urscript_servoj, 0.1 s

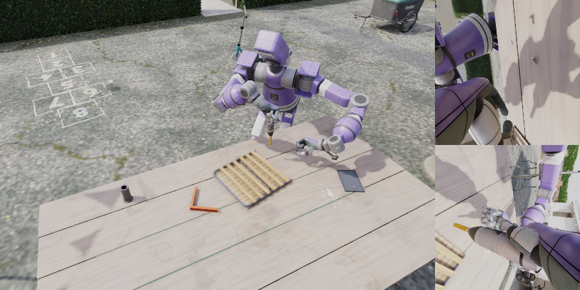R joints 105 10 -43 94 81 -80 -85, 545 123 261, 63 47 -62, -69 71 -16, 0, tips 70 93 79, 21 37 84, 5 38 73, -12 43 47. L joints 113 74 -96 91 -31 78 6, 457 247 71, 42 -72 -56, 89 46 7, 3, tips 17 -34 106, 18 -60 108, 7 -44 72, -10 -40 66. Torso joints 304. Base. Camera 1641 343 1063, -69 -33 -64, -42 91 -1
servoj([1.8325, 0.1752, -0.7559, 1.6338, 1.4191, -1.3927, -1.4812]) # right
rq_move(255) # right
set_thumb([0.070, 0.093, 0.079]) # right
set_index([0.021, 0.037, 0.084]) # right
set_middle([0.005, 0.038, 0.073]) # right
set_ring([-0.012, 0.043, 0.047]) # right
servoj([1.9783, 1.2832, -1.6774, 1.5856, -0.5435, 1.3624, 0.1111]) # left
rq_move(246) # left
set_thumb([0.017, -0.034, 0.106]) # left
set_index([0.018, -0.060, 0.108]) # left
set_middle([0.007, -0.044, 0.072]) # left
set_ring([-0.010, -0.040, 0.066]) # left
set_torso([0.304])
set_base([0.000, 0.000, 0.0000])

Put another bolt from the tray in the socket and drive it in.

servoj([1.8987, 0.2218, -0.7184, 1.5537, 1.5660, -1.5388, -1.6926]) # right
set_thumb([0.065, 0.095, 0.081]) # right
set_index([0.021, 0.036, 0.078]) # right
set_middle([0.005, 0.039, 0.067]) # right
set_ring([-0.013, 0.045, 0.046]) # right
servoj([2.1111, 1.3377, -1.6474, 1.6223, -0.7437, 1.4596, 0.2989]) # left
rq_move(245) # left
set_thumb([0.018, -0.033, 0.107]) # left
set_middle([0.007, -0.044, 0.074]) # left
set_base([0.000, 0.000, 0.0001])
